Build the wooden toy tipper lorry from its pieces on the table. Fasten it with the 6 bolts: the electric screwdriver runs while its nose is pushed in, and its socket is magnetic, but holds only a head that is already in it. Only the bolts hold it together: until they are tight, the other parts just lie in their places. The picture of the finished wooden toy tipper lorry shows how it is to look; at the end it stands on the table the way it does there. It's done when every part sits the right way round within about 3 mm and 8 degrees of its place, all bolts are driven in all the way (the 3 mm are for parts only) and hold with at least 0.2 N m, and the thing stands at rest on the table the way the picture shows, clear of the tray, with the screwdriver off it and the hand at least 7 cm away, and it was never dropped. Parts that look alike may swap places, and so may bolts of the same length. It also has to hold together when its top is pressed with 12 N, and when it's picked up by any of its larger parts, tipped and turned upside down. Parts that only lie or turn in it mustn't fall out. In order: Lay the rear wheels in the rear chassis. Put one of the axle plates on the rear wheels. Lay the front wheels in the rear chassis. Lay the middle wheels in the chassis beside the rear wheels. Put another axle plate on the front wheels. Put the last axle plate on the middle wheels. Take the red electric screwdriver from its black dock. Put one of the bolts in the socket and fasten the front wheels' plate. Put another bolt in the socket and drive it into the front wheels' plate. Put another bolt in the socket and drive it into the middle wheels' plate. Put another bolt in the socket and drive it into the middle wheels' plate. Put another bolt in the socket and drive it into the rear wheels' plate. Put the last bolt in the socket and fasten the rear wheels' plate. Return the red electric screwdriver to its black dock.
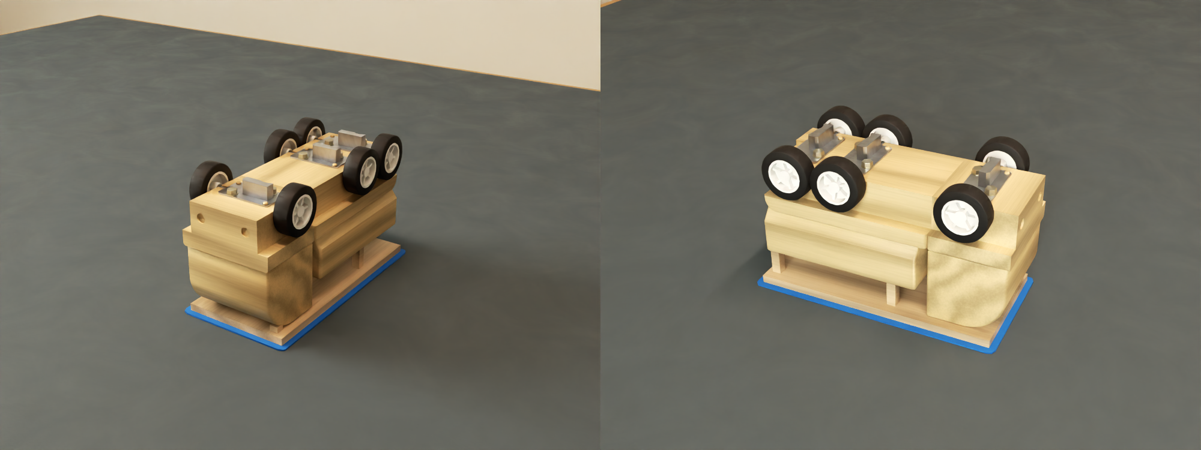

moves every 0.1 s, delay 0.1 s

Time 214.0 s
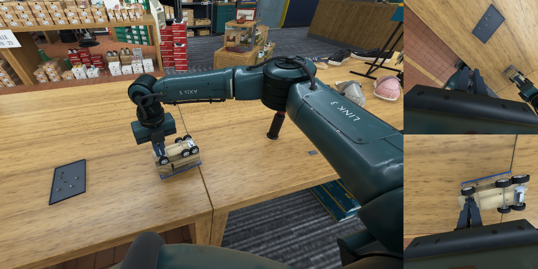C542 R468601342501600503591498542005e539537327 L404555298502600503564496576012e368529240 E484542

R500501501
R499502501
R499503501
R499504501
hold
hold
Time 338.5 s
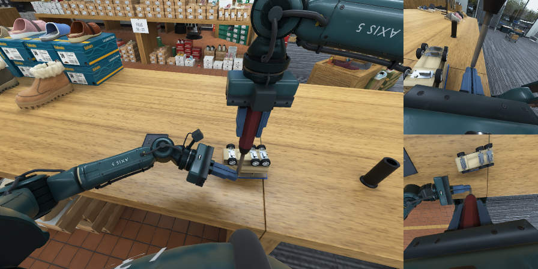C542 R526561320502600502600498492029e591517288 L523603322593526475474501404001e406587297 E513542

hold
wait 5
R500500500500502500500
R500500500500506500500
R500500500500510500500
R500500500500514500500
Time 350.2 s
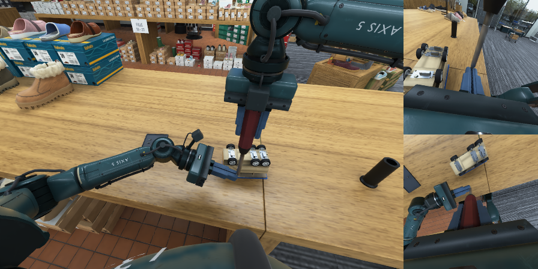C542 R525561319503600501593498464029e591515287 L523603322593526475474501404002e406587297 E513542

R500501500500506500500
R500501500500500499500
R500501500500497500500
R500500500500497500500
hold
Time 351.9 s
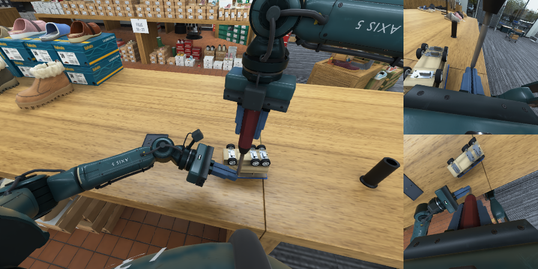C542 R525561319503600501590497456029e591515287 L523603322593526475474501404002e406587297 E513542

hold
R501500498
R502499498
R502500499
R502499500
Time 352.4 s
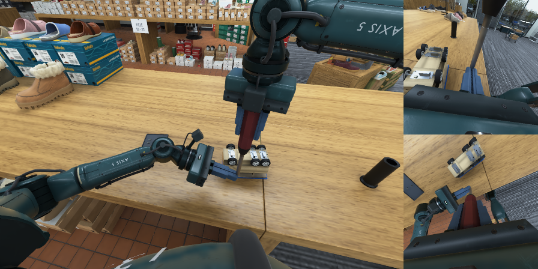C542 R525561319503600502590498456029e591515287 L523603322593526475473501404001e406587297 E513542

R502499501
R501499501
R500499500
R499499499
hold
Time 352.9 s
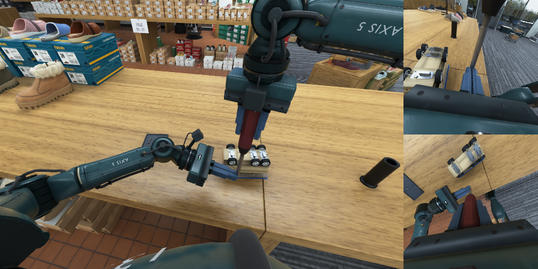C542 R525561319502600501590498456029e591515287 L523603322593526475473501404001e406587297 E513542

hold
hold
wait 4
L500501500500500500515
L500501500500500500508
hold
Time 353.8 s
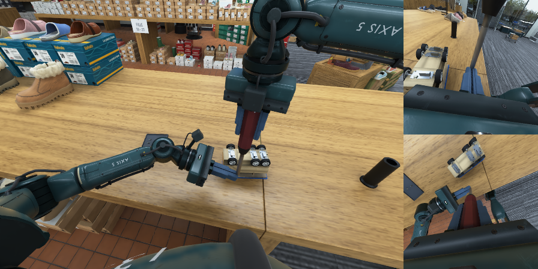C542 R525561319503600501590498456029e591515287 L523603322593526475474501404005e406587297 E513542

hold
R500497500 L497500500
R500495500 L491502502
R500492499 L489502503
R500491499
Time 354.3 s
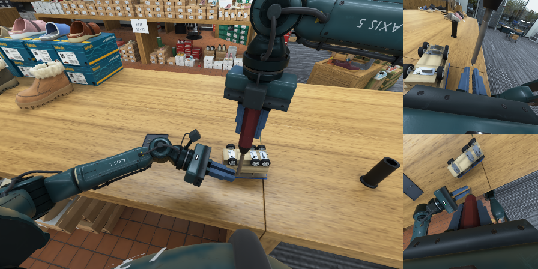C542 R525560319503600501590497456029e591515287 L520603323593526475474501404009e405587296 E513542

R501492500 L498501500
hold
L500500500
hold
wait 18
R500498500 L498500501
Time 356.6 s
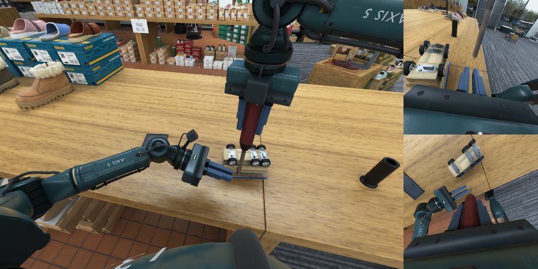C542 R526558319503600501590497456029e591514287 L520604323593526475473501404009e404587295 E513542

R500496501500499500500 L494500502
R499494507500496500500 L487500505501500502500
R500495516501492500500 L479500509502501504500
R501498525501488500500 L471500516504502507500
R503501532500484500500 L465499524507502511500
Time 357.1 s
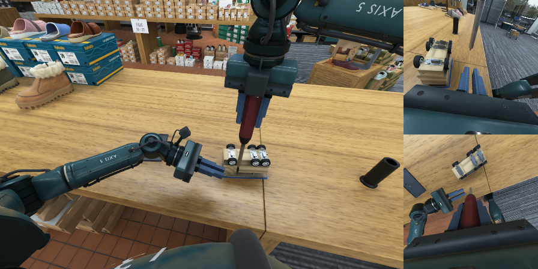C542 R526556324503600502593498464029e589514288 L512604326592531474472502404009e401585295 E513542

R503505535500482500500 L462498529509503515500
R502510532501484500500 L462498530509503518500
R502513524501488500500 L462499532508501519500
R501514515500493500500 L461499533507500520500
R500513508500497500500 L460500532506500521500
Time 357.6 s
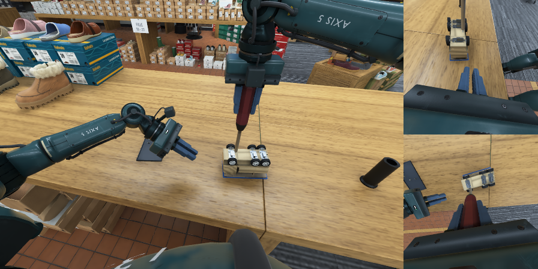C542 R527561341502600502600498491029e582518292 L491602343576561478467508406009e395572299 E513542

R499508503 L459501532506499522500
R499503500 L459503531505497522500
L459503533505495521500
L459505534504494521500
L459506534502493522500
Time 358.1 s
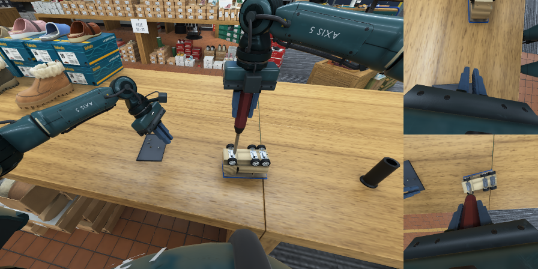C542 R527565342502600502600498493029e582521293 L469603361546588489470504405009e396562305 E513542

L458507534502492522500
L458508533502491522500
L462511529501490520500
L469514524501491516500
L478516518500493512500
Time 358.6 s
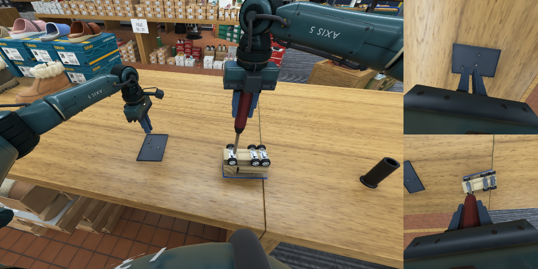C542 R527565342502600502600498493029e582521293 L447608379510599496487497401009e403556312 E513542

L487518511500496508500
L495517505501498504500
L499514502
L500508501
L501503500
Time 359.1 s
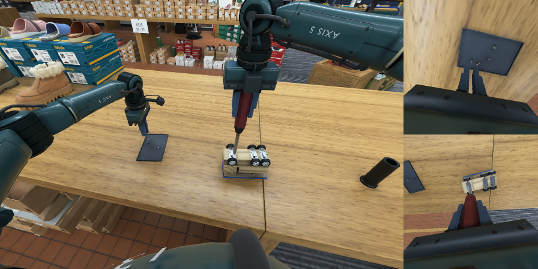C542 R527565342502600502600498493029e582521293 L442616383500600496493496400009e408558314 E513542

hold
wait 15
R500500499
R500501499
R500502499
R500502499
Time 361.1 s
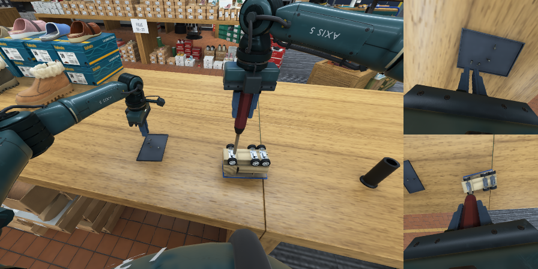C542 R527565342502600502600498493029e582521293 L442616383501600497493497400009e408558314 E513542

R500502500
R500501500
R500501500
hold
hold
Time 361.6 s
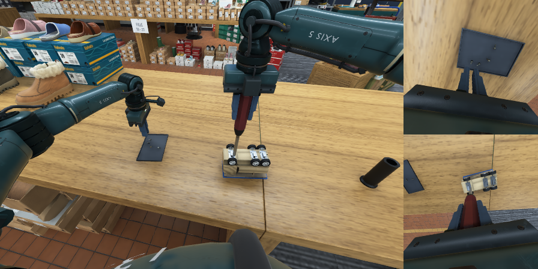C542 R527566342502600502600498493029e582522293 L442616383501600497493497400009e408558314 E513542

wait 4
R500500499
R500503499
R500505500
R500507500
R500507500 L500501500
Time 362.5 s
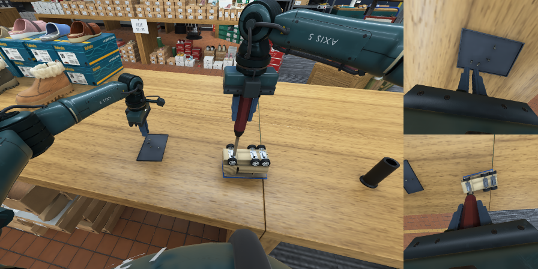C542 R527567342502600503600498493029e582522293 L442616383501600497493497400009e408558314 E513542

hold
hold
R500506500
hold
hold
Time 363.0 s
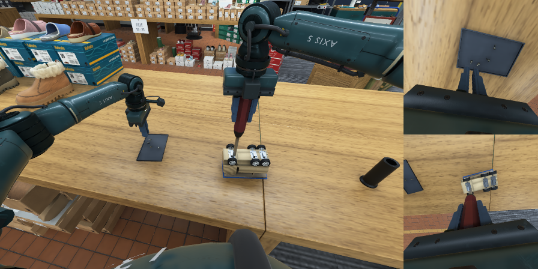C542 R527568342502600503600498493029e582522294 L442616383501600497493497400009e408558314 E513542

hold
hold
hold
R500506500
hold
